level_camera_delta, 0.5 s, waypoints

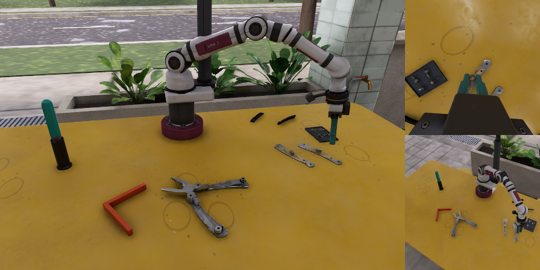R 444 483 852, 11 99 -4, -41 1 -91, 15. Camera 548, 0 48 88, 100 0 0

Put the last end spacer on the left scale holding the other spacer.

R314489409504553506494
